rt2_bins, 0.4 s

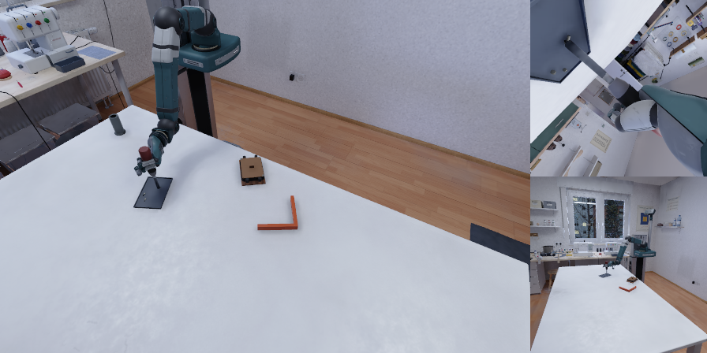R 258 -712 138, -32 -95 0, 94 -32 6, 0, tips 35 65 102, 20 40 65, 6 40 63. Base. Camera 942 -1101 780, -31 63 -71, 89 46 2

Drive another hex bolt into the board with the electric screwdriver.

0 125 148 128 128 128 129 255 128 128 128 128 128 128 128 128 128 128 128 128
